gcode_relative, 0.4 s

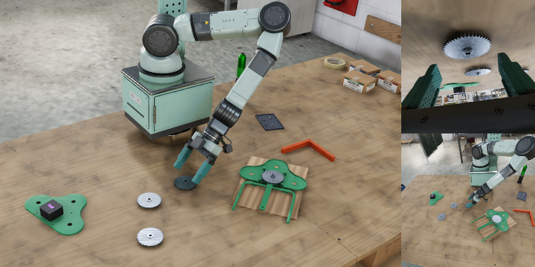R 297 -112 804, 4 -67 -74, 100 7 -1, 84. Camera 1353 -859 1736, -68 51 -52, 57 82 5

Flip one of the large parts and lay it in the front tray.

G91 G1 X2.9 Y-7.2 Z-17.1
